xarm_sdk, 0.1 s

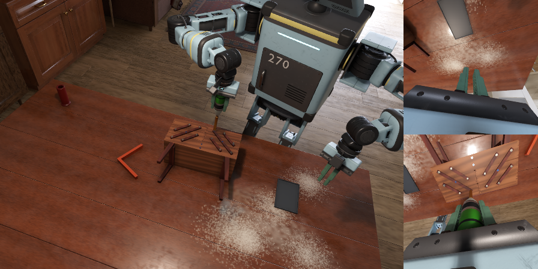R 392 -130 297, -1 -1 -100, 35 -94 1, 37. L 406 329 252, 34 -5 -94, 17 98 1, 12. Base. Camera 1142 270 1019, -59 -36 -73, -60 79 9
right.set_servo_cartesian([391.9, -129.9, 297.0, 179.6, 0.7, 20.5])
right.set_gripper_position(288)
left.set_servo_cartesian([406.3, 328.5, 252.3, 179.6, 20.1, 169.8])
left.set_gripper_position(93)
base.move(0.0, 0.0, 0.0)

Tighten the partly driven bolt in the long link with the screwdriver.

right.set_servo_cartesian([391.9, -129.9, 296.0, 179.6, 0.6, 20.5])
right.set_gripper_position(0)
left.set_servo_cartesian([406.2, 328.5, 252.2, 179.6, 20.1, 169.8])
base.move(0.0, -0.2, 0.0)
